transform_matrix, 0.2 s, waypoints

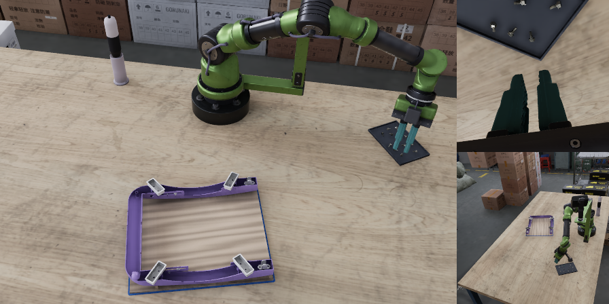R 136 500 61, 32 -10 -94, 29 96 0, 16. Camera 1114 230 961, -69 -13 -71, -18 98 0
matrix: -0.903 0.285 0.321 0.136 0.268 0.958 -0.099 0.500 -0.336 -0.003 -0.942 0.061; gripper: 0.016

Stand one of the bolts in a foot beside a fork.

matrix: -0.908 0.268 0.322 0.125 0.252 0.963 -0.093 0.509 -0.336 -0.003 -0.942 0.041
